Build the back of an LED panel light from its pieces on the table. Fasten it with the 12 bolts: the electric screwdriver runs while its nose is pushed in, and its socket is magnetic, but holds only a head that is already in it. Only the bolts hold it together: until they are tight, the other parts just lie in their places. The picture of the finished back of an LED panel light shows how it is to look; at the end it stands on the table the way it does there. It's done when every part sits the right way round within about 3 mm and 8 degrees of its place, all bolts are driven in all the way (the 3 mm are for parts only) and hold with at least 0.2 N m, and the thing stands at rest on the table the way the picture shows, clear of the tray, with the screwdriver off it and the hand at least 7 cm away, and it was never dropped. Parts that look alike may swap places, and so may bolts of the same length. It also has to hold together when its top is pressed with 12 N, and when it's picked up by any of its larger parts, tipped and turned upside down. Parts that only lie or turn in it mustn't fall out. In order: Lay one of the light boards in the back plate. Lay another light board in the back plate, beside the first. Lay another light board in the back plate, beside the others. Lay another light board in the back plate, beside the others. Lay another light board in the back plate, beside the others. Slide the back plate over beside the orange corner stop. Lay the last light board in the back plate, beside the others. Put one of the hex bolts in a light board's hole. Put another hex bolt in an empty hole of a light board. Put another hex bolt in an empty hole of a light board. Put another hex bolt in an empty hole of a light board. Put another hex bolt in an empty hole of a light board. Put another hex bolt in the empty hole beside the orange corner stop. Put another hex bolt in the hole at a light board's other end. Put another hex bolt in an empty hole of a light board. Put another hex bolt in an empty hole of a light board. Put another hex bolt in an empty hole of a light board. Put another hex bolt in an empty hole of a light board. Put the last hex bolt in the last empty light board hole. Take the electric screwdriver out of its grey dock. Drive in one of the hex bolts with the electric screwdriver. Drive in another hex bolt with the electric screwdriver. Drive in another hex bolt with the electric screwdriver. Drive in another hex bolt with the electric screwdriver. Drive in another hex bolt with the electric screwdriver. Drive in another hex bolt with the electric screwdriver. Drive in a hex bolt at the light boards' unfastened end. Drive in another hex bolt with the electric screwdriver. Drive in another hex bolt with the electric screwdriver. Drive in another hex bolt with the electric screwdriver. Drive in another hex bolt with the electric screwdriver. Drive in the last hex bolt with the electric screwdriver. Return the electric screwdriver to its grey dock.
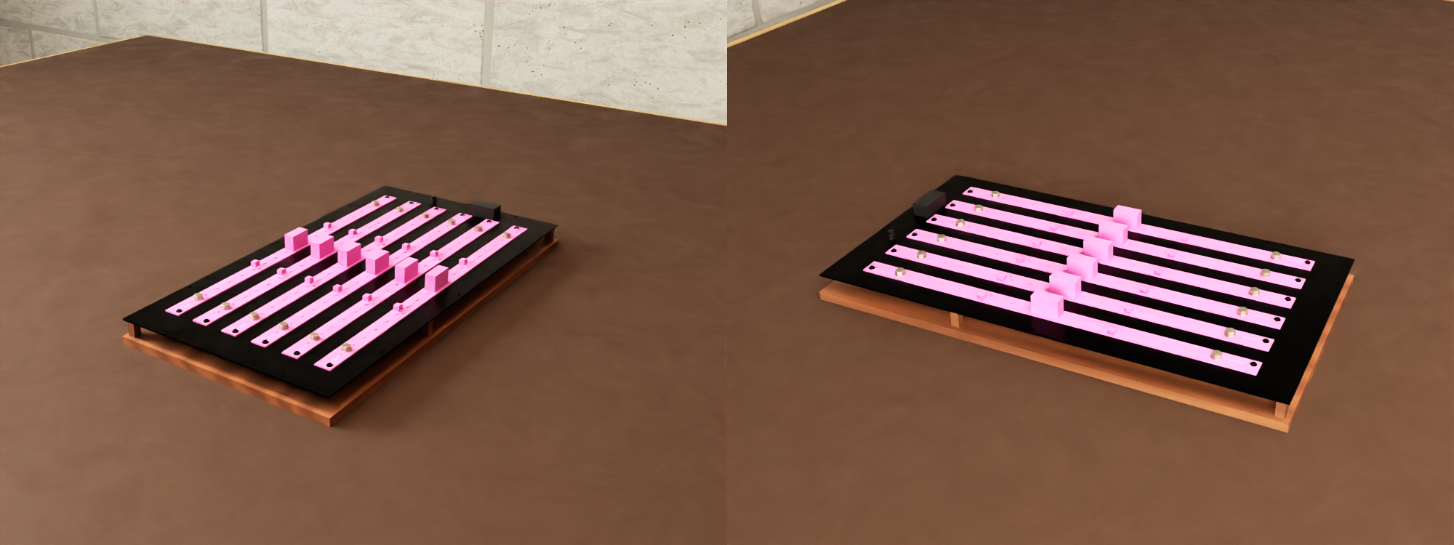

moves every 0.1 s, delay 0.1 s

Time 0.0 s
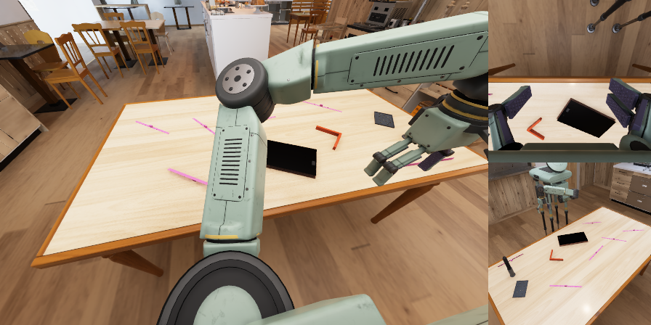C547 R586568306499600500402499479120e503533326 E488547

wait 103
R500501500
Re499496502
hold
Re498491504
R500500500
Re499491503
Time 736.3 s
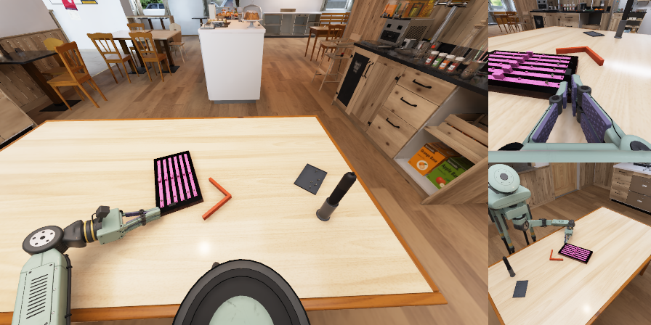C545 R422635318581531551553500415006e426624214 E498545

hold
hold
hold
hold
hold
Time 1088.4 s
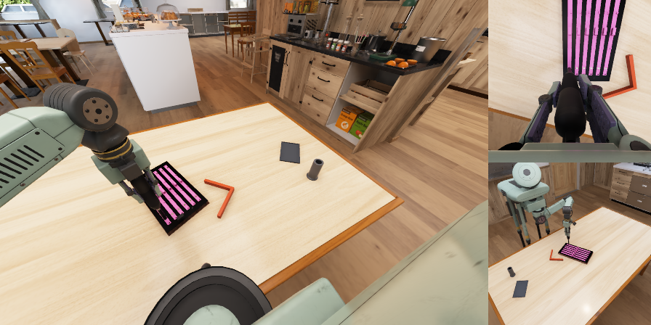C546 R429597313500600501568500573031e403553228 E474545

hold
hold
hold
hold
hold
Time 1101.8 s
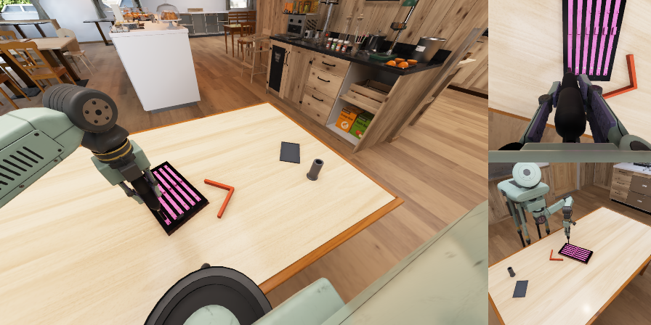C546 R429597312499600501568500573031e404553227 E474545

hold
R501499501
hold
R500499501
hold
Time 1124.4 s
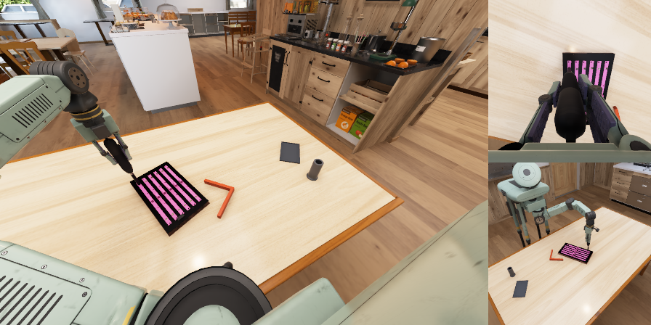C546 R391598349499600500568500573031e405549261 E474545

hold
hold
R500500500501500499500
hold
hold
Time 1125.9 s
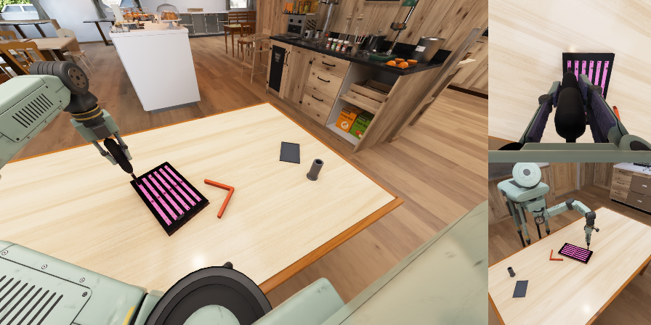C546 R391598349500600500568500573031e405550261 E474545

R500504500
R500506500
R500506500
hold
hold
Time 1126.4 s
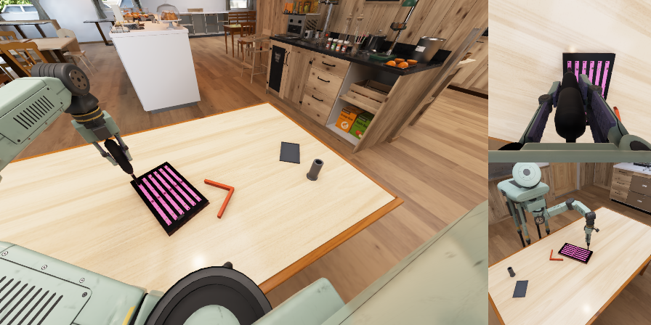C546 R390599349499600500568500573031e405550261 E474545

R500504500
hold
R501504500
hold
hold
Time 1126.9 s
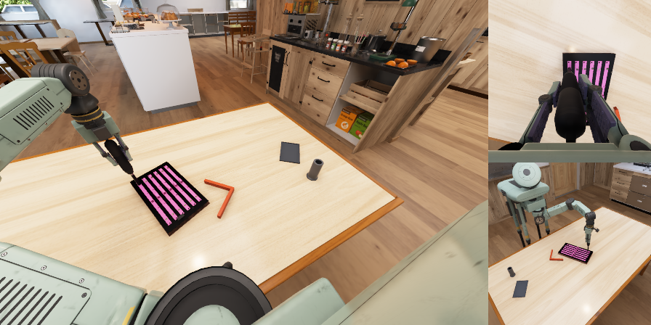C546 R391599349499600501568500573031e405550261 E474545

R500504500
hold
R500505500
hold
hold
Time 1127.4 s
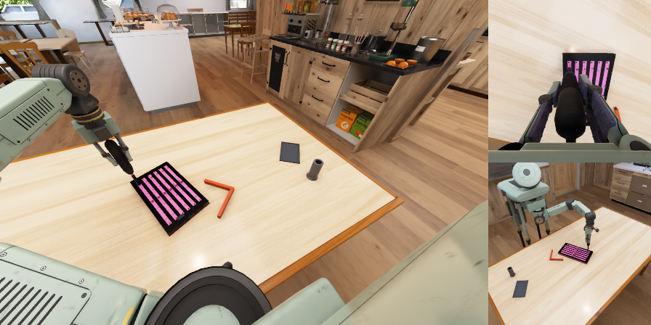C546 R390599349499600501568500573031e405550261 E474545

R500504501
hold
R500505501
hold
hold
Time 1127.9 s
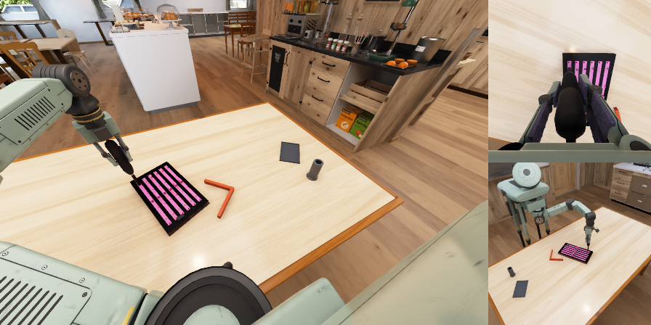C546 R390599349499600500568500573031e405550261 E474545

R500505500
hold
hold
hold
hold
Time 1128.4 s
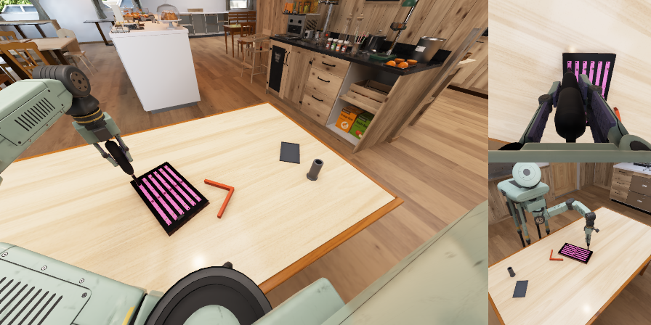C546 R390599349500600501567500574031e404550261 E474545

hold
hold
hold
hold
hold
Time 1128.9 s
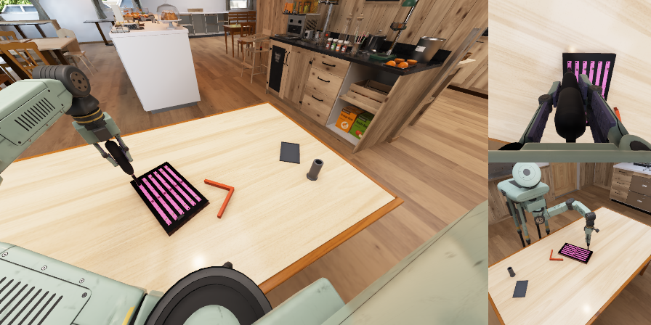C546 R390599349500600501568500573031e405550261 E474545

hold
hold
hold
hold
hold
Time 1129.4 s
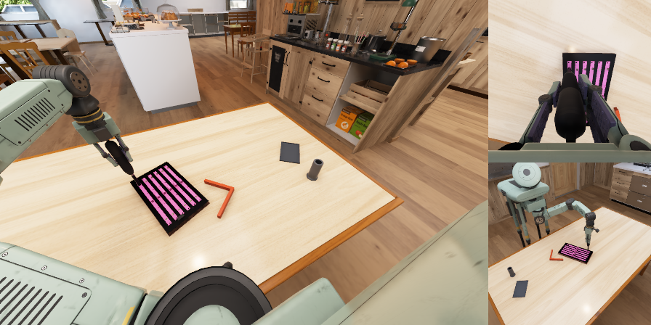C546 R390599349500600501568500573031e404550261 E474545

hold
hold
hold
hold
hold
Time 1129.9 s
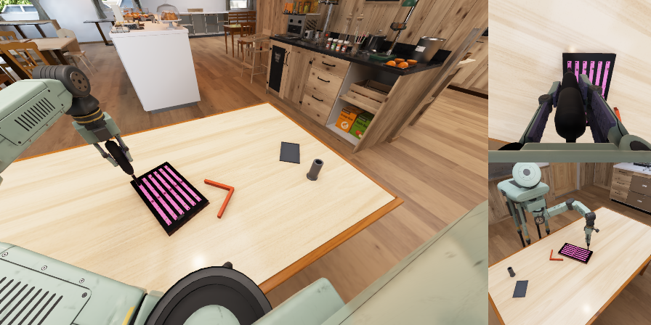C546 R390599349500600501568500573031e404550261 E474545

hold
hold
hold
hold
hold
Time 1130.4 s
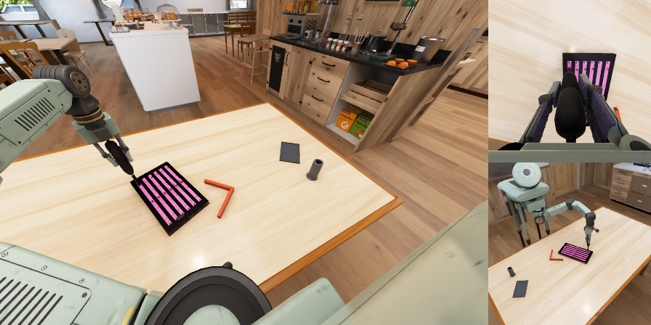C546 R390599349500600501568500573031e404550261 E474545

hold
hold
hold
hold
hold
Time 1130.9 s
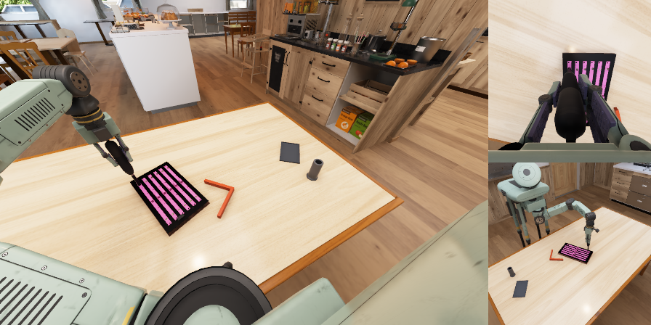C546 R390599349500600501568500573031e404550261 E474545

hold
hold
hold
hold
hold
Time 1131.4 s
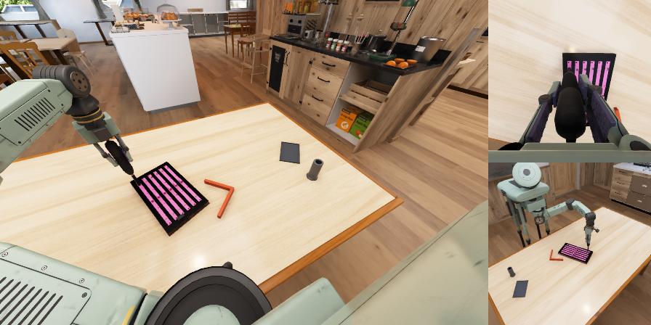C546 R390599349500600501568500573031e404550261 E474545

hold
hold
hold
hold
hold
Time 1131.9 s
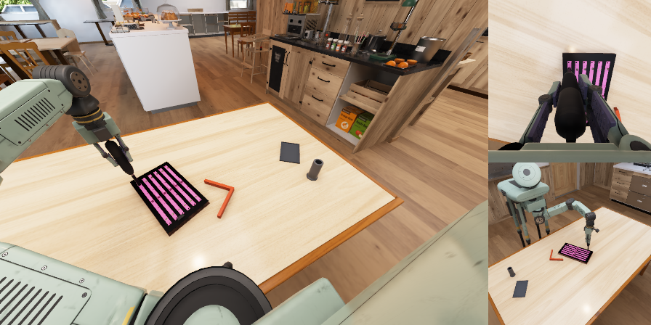C546 R390599349500600501568500573031e404550261 E474545

hold
hold
R500503501
R500502501
R501500502499500500500
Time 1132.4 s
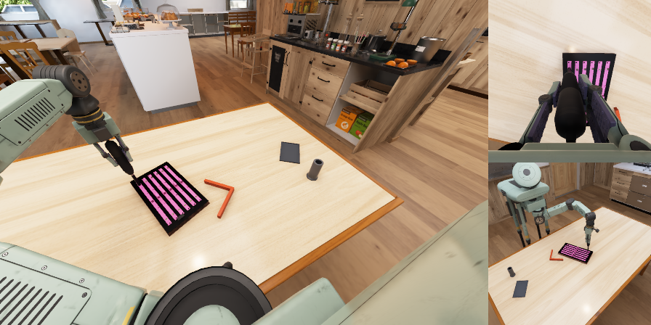C546 R390599349500600500568500573031e405550262 E474545

R503499504498500502500
R508500509494500505500
R513502515490500509500
R516504519488501512500
R516506519487501512500
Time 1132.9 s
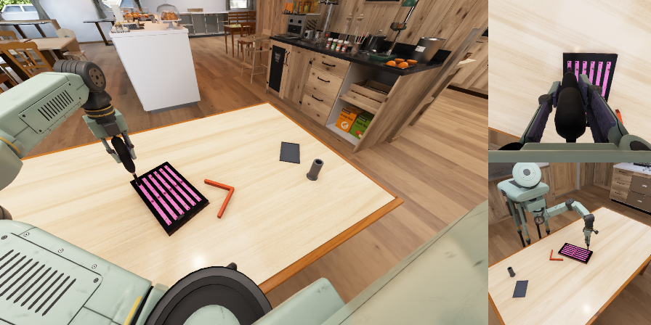C546 R395599354489599488567517572031e411547275 E474545

R515507516489500511500
R515507515490500511500
R511502510493500507500
R506496505
R499490496506500495500
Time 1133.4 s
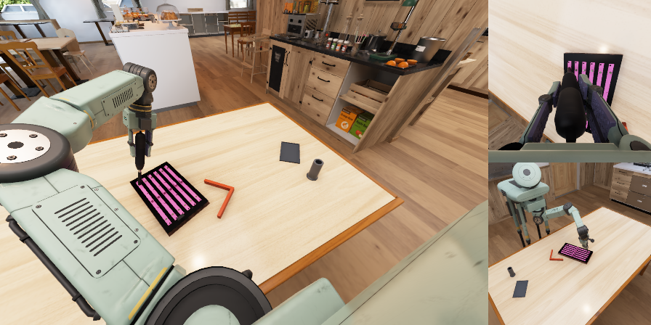C546 R402601361471591469562542566031e419546290 E474545

R495487488512500490500
R491488482515500486500
R490490480517500483500
R491493483515500485500
R493495486511500489500
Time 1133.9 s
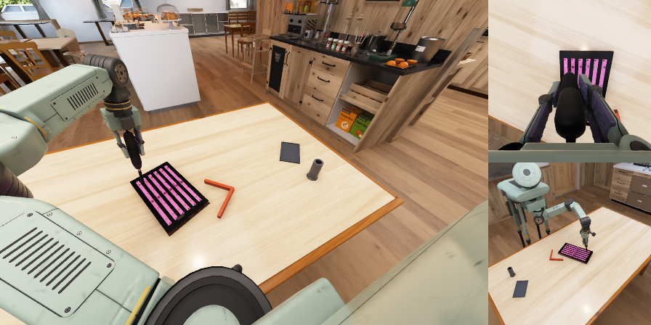C546 R398596354492599493568510572031e408546267 E474545

R496497492506500494500
hold
hold
hold
hold
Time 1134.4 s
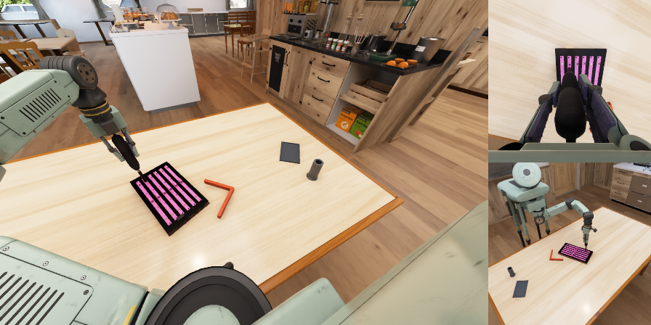C546 R397596351500600500569500573031e406548263 E474545

hold
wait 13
R500499501
R499500502
R498500503
R498500504
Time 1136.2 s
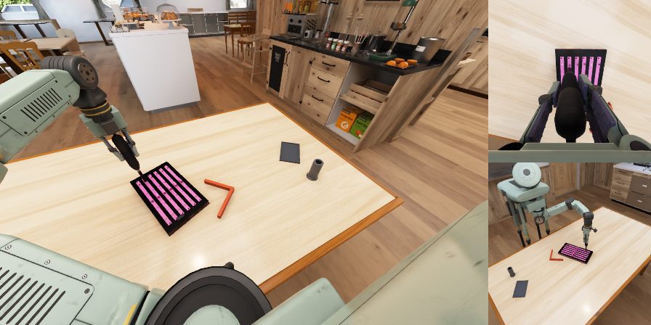C546 R396596352500600500568500573031e406548263 E474545

R499500504
R499500502
R498499501
hold
hold
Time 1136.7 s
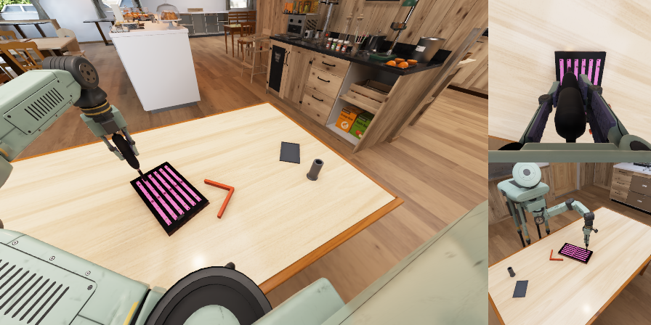C546 R395596353500600500569500573031e406548265 E474545

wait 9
R500500501
R499501501
R500501501
R500501500
R500501500
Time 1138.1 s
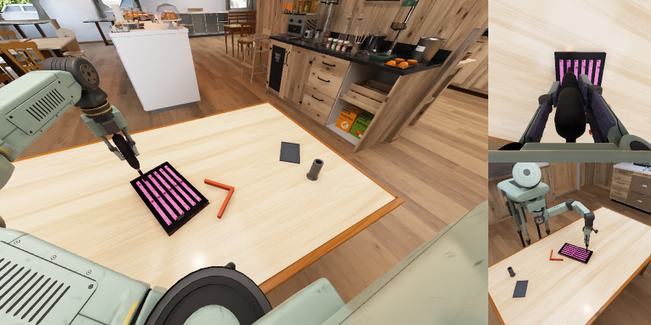C546 R395597354500600500569500573031e406549265 E474545

hold
R501500500
hold
hold
hold
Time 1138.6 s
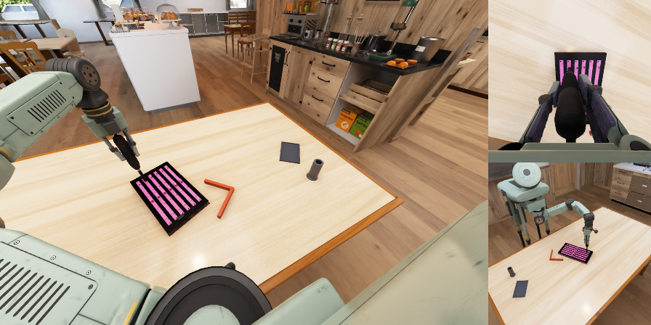C546 R395597354499600501569500573031e406549265 E474545

hold
hold
hold
hold
hold
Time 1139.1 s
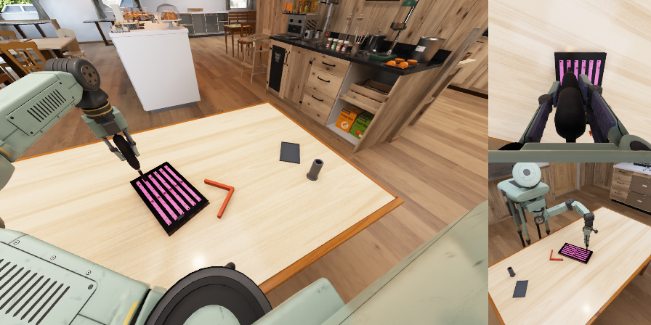C546 R395597354500600501569500573031e406549265 E474545

R500499500
R499499500
hold
R499499500
hold
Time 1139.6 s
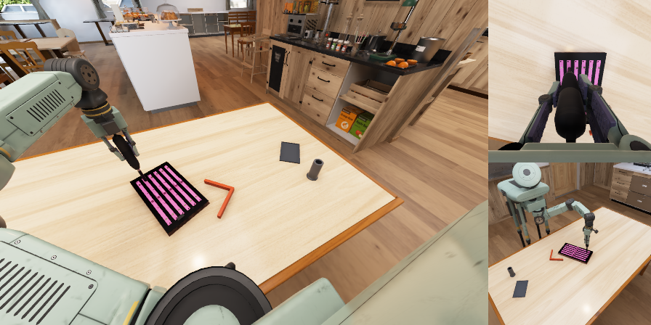C546 R395597354500600500569500573031e406549265 E474545

R499499500
hold
R499499500
R499499501
hold
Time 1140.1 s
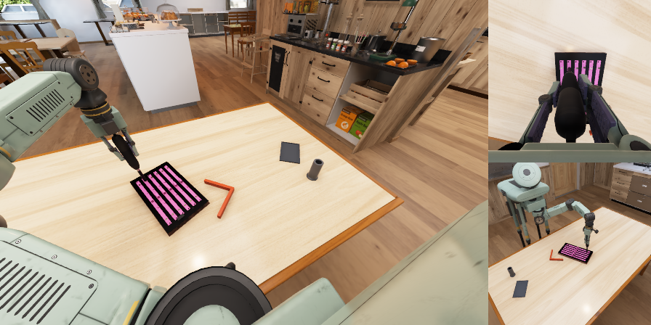C546 R395597354500600500569499573031e406549266 E474545

R499499500
hold
hold
R500500500
hold
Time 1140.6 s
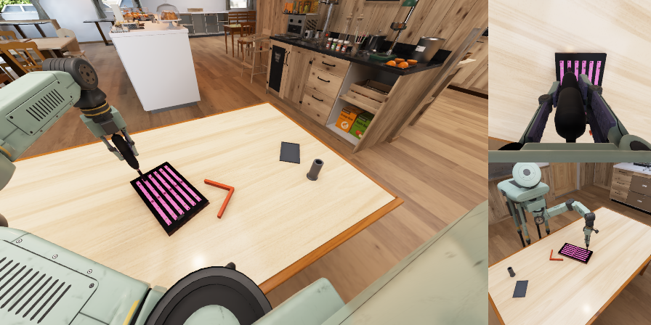C546 R394597354501600500569499573031e406549266 E474545

R501500500
hold
R501501500
hold
hold
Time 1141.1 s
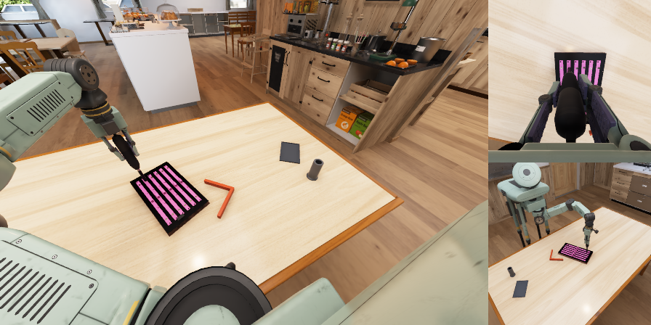C546 R395597354500600501569499573031e406549265 E474545

hold
hold
hold
hold
hold
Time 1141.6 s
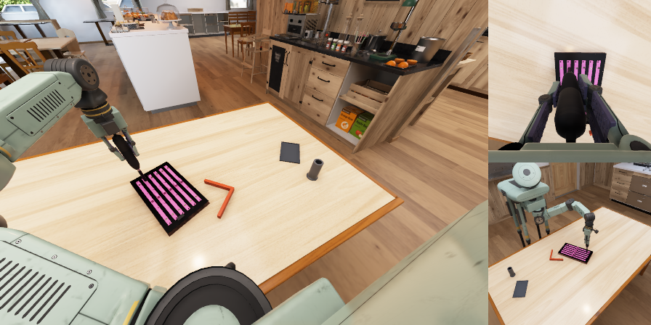C546 R395597354500600501569499573031e406549265 E474545

hold
hold
R500500500
hold
hold
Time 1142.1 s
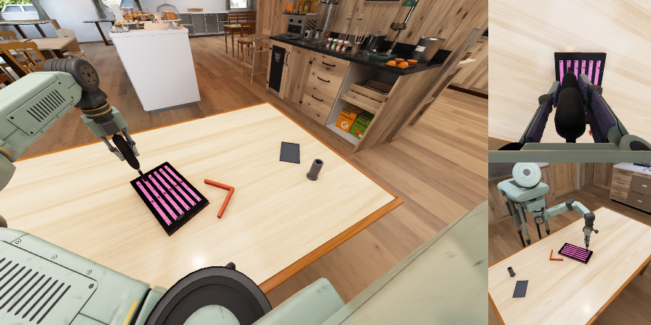C546 R395597354500600501569499573031e406549265 E474545

hold
hold
hold
R499500500
hold
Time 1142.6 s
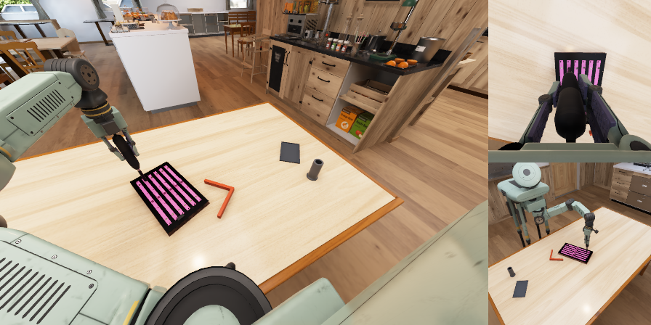C546 R395597354500600501569499573031e406549265 E474545

hold
R499499499
hold
hold
hold
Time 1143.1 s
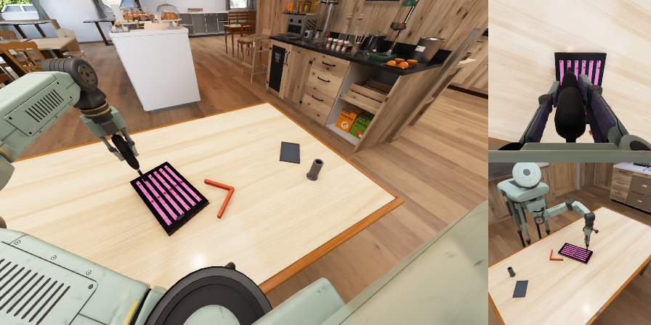C546 R394597354501600501569499573031e406549265 E474545

hold
R500500500
hold
R500500501
hold
